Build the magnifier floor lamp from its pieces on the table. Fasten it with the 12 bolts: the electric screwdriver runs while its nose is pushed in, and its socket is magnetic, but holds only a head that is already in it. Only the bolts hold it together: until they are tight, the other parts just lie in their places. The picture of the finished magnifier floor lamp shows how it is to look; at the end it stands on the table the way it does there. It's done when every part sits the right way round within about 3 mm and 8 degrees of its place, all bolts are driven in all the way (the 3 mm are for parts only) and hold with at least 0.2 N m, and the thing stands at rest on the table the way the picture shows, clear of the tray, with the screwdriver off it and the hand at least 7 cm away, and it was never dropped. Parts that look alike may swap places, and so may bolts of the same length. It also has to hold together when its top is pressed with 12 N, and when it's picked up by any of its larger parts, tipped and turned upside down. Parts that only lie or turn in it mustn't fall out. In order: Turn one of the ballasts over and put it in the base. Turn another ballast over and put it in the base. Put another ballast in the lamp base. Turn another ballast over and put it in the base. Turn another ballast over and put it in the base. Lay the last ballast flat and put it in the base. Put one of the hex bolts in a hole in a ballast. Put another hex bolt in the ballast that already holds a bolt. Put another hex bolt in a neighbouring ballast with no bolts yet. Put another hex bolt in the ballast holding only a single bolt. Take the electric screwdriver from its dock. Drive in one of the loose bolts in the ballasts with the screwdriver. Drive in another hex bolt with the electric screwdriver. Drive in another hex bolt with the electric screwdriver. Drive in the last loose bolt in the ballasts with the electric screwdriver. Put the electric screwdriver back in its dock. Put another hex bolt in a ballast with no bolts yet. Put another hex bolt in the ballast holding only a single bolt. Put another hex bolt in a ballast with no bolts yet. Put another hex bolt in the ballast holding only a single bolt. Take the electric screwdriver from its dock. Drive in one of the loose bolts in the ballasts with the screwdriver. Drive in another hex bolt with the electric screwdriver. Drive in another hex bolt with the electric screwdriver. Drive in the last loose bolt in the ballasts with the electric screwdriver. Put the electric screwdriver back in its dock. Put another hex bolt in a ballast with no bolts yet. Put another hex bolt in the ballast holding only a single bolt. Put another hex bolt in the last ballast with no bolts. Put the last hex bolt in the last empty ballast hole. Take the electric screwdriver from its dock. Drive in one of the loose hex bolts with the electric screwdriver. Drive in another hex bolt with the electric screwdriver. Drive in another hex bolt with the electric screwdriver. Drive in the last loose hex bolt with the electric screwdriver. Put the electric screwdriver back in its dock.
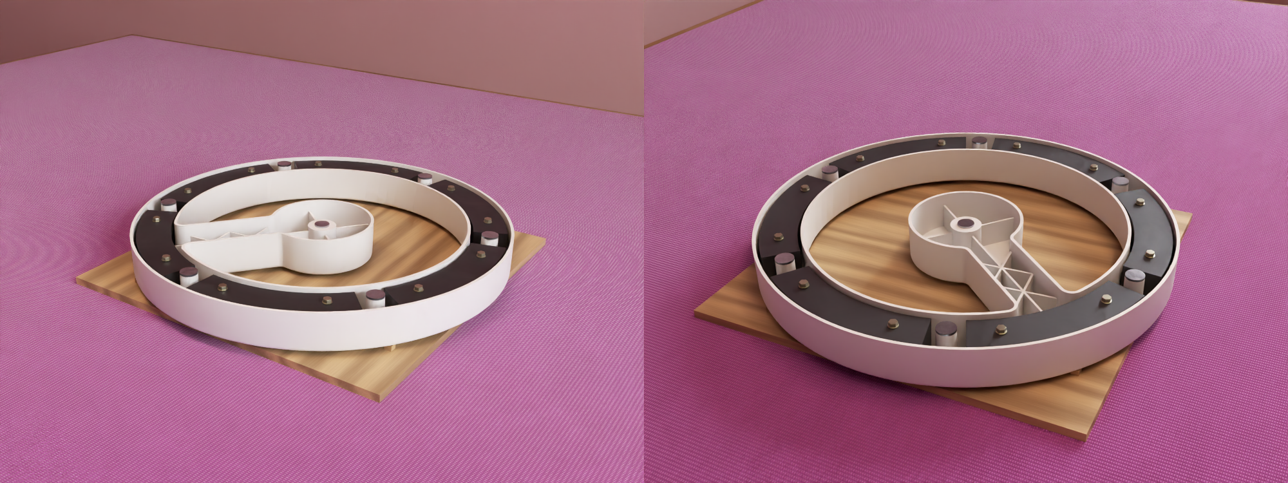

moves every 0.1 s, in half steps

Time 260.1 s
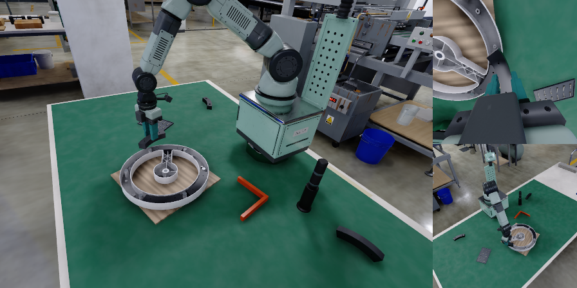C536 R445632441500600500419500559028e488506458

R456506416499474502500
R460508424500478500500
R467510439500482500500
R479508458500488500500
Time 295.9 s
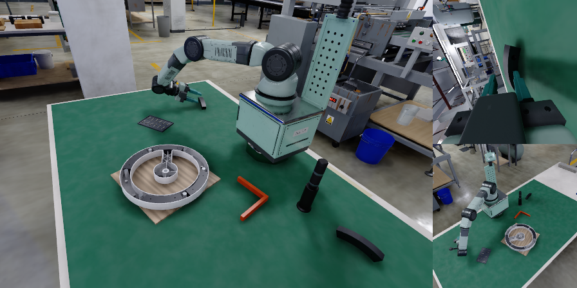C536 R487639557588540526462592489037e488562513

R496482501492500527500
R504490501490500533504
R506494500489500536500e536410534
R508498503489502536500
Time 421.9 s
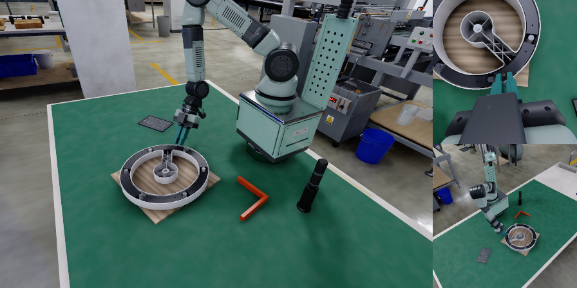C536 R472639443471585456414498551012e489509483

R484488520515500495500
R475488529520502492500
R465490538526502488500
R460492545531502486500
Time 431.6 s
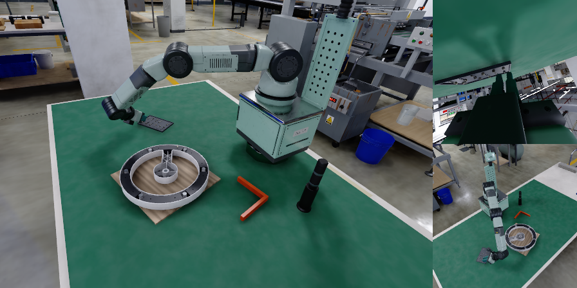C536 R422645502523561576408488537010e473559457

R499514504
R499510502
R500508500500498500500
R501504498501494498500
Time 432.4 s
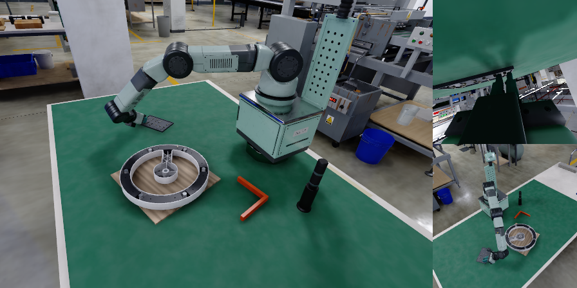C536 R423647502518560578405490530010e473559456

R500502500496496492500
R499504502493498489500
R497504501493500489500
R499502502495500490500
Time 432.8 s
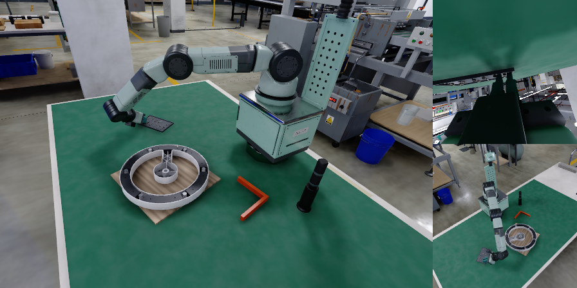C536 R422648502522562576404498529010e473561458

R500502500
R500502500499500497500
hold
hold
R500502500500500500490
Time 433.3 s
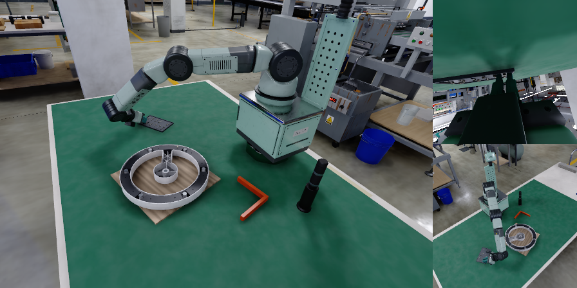C536 R422648502523562575404500529010e473562459

hold
hold
hold
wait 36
R501498498
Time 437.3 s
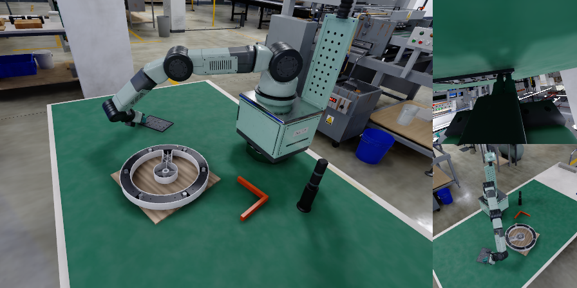C536 R422648502523561575404500529006e473562459

R501494498
R503488497497500501500
R508484490492500504500
R511478481485500505500
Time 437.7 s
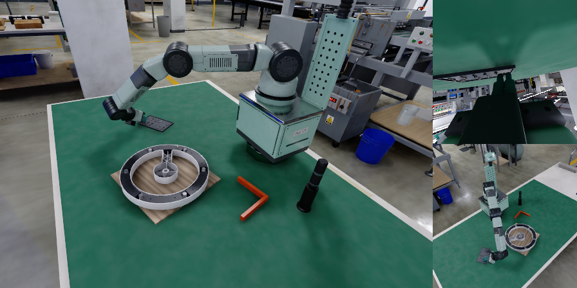C536 R423646501522564574404499529006e473557459

R515476469478500507500
R521480461474500508500
R525482454469500508500
R527486450465500509500e516416531
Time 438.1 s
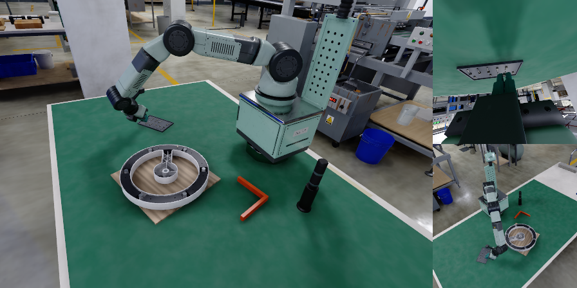C536 R427642493518577561404499529006e475539460

R527486448464500510500
R527488450464502510500
R527488450464502510500
R527490448464500510500
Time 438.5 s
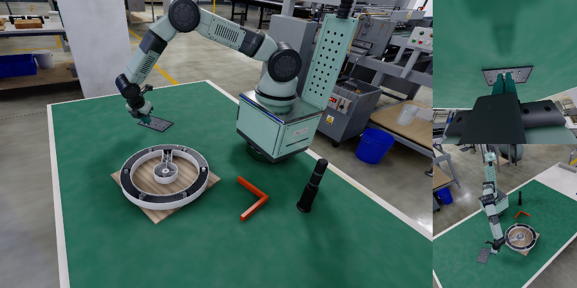C536 R433639482511591539404499529006e479524468

R525490447464500510500
R525492447465500509500
R525492447465500509500
R525494447466500511500
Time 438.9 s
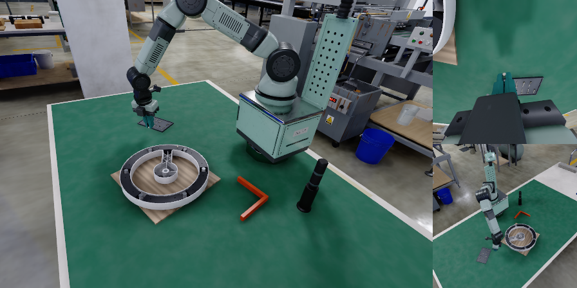C536 R439637471504599514404499529006e484514476

R525492447466500511500
R527494448464500510500
R527496450464500510500
R527498448464500510500
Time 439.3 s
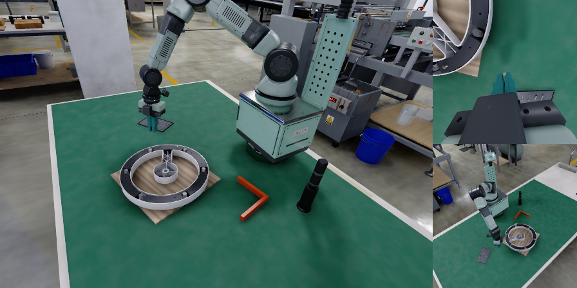C536 R444636460495599489404498530006e489510486

R525498447464500510500
R525498447464500510500
R527500450467500509500
R525500454469500510500
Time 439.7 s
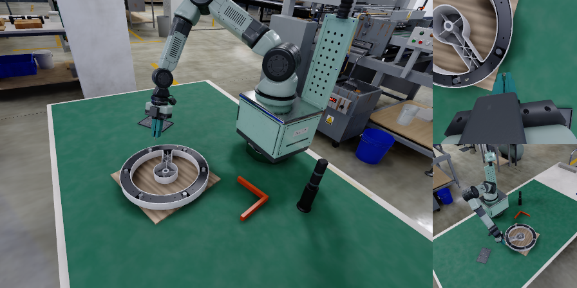C536 R450635449488593465405499530006e492514499

R521502459471500509500
R515502469478500507500
R511500481486500503500
R506500489491500501500
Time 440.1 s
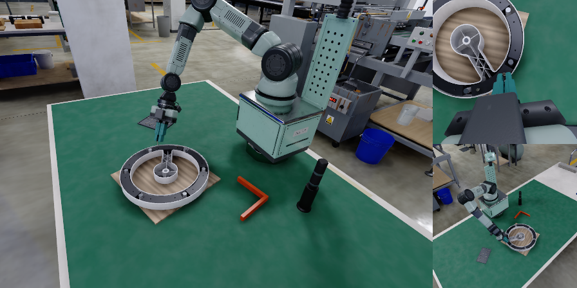C536 R453635442483585450405498530006e494520509

hold
hold
hold
R500500500
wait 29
R500502500
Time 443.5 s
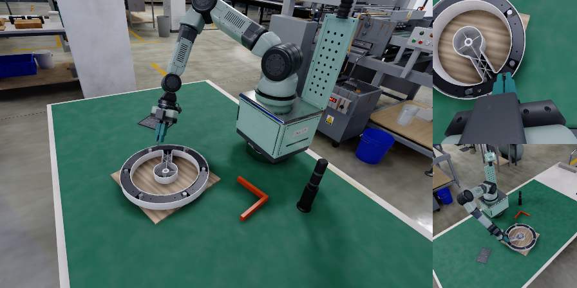C536 R454636441483584449405499530006e494522511

R501506498
R501510498
R501510498
R501508498
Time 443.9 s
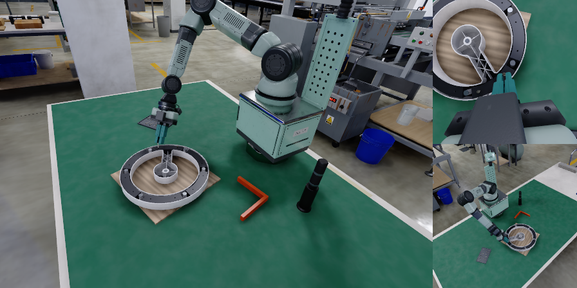C536 R454637441483584449405499530006e494523510

R500506500
R500504500
R500504500
R500504500
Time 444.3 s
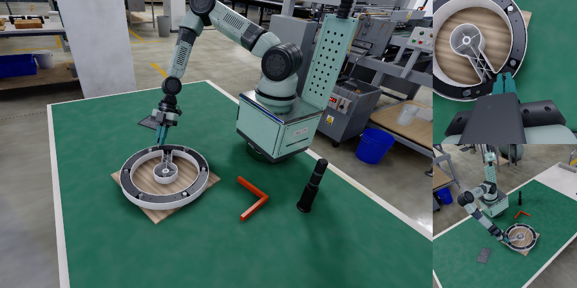C536 R454638441483584449405499530006e493524510

R499504502
R499504502
hold
R500502500
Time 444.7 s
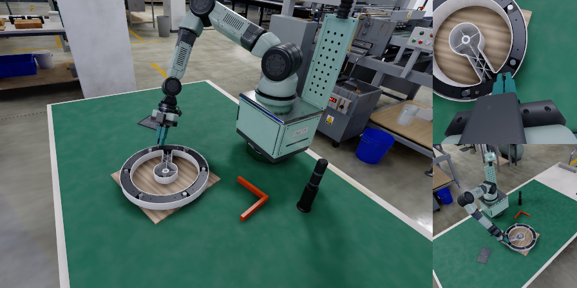C536 R454639441483584449405499530006e493524510

hold
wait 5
R500500500500500500514
R500500500500500500505
hold
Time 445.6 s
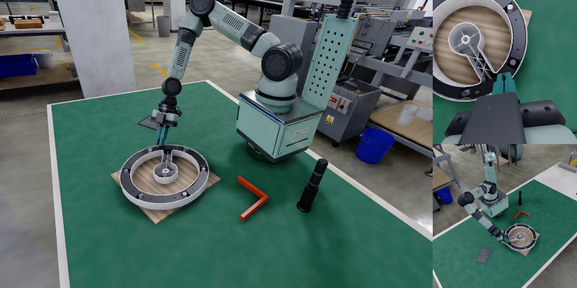C536 R454639441483584449405499530012e493524510

hold
hold
hold
hold
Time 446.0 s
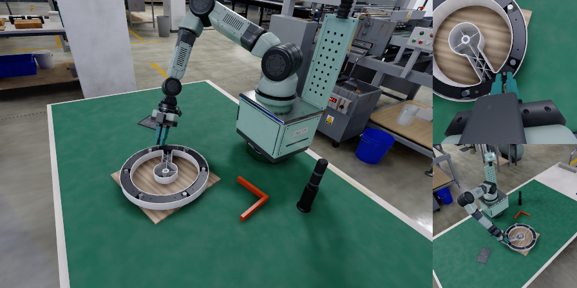C536 R454639441483584449405499530011e493524510

hold
hold
hold
hold
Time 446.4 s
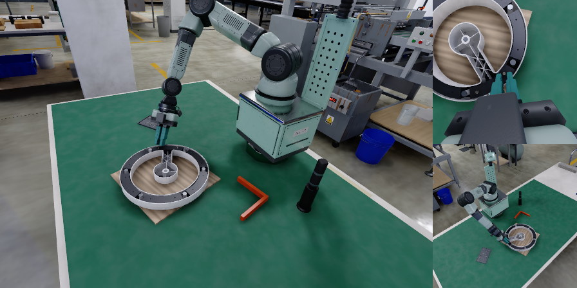C536 R454639441483584449405499530011e493524510

hold
hold
hold
hold
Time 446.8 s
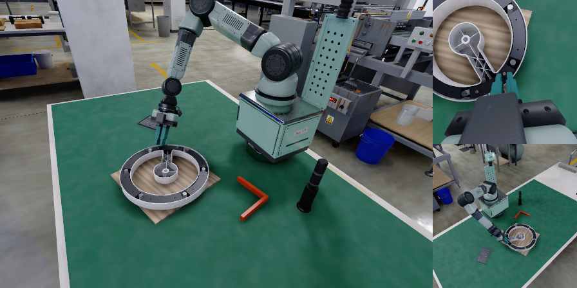C536 R454639441483584449405499530011e493524510

hold
hold
hold
hold
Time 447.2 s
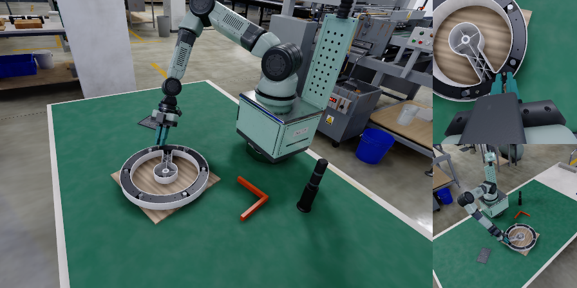C536 R454639441483584449405499530011e493524510

hold
hold
hold
hold
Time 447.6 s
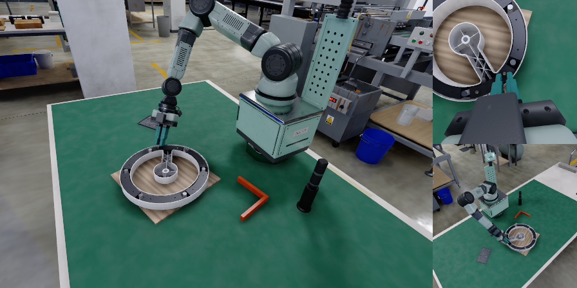C536 R454639441483584449405499530011e493524510

hold
hold
hold
hold
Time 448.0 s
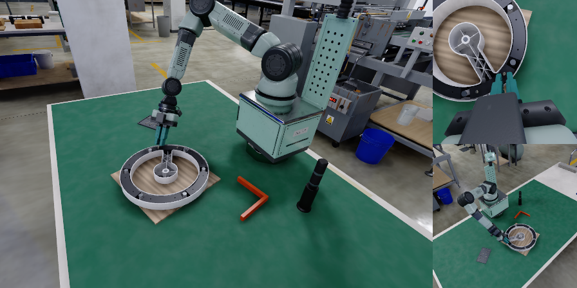C536 R454639441483584449405499530011e493524510

hold
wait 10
R500496500
R499494502503500499504
R499492508507500498500
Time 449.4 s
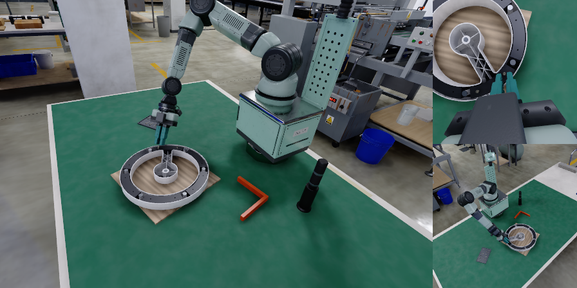C536 R454639441483585449405499530011e493523510

R499490515510500495500
R499492525518500492500
R500492536525500490500
R500496542528500487500
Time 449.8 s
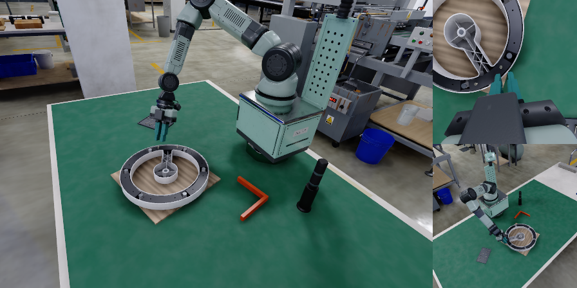C536 R454637446488591460405500530015e492516502

R500498547531502486500
R499500549533502484500
R498500548533502484505
R498502548534502483500
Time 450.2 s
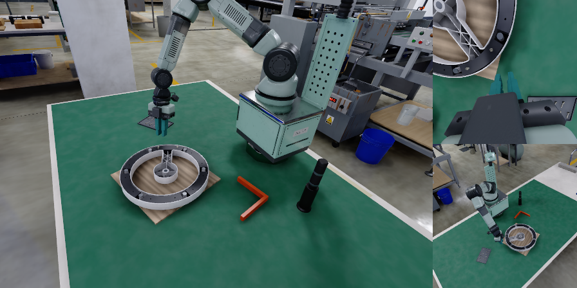C536 R454637456498598482405504532015e491509489

R499502551534502483503
R499502549533502484500
R499504549533504484500
R499504549531504484500
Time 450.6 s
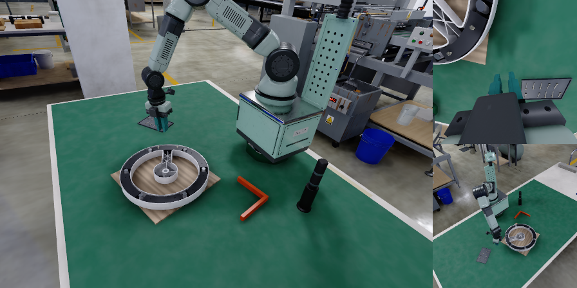C536 R453637467510599507407507535018e487509477

R499504549532504482503
R498504548532504482500
R498506546534504483500
R499506549533504484500e479540471
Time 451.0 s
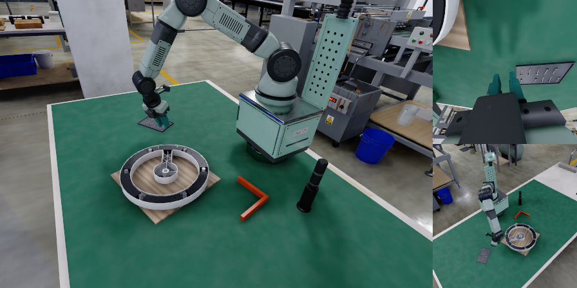C536 R453638477523593528409510540021e483515469

R499506549531504484503
R499508549532506482500
R498510546532506482500
R498510546531504484500
